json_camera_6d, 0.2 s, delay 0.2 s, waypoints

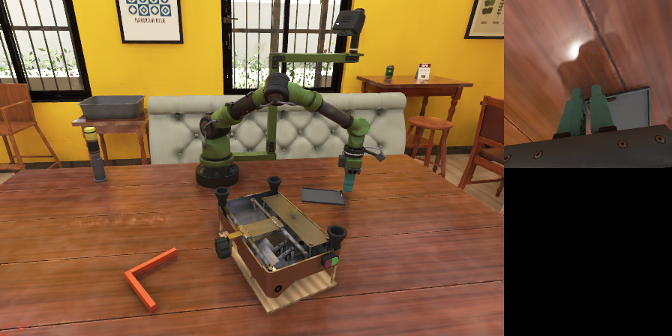R 345 67 1080, -2 91 42, -20 40 -89, 13. Camera 535, 1 -91 -42
{"arm": {"position": [0.345, 0.067, 1.080], "rotation": [0.979, 0.102, -0.178, -0.204, 0.404, -0.891], "gripper": 0.013}}

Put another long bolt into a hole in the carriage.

{"arm": {"position": [0.338, 0.075, 1.085], "rotation": [0.979, 0.099, -0.180, -0.205, 0.405, -0.891], "gripper": 0.013}}
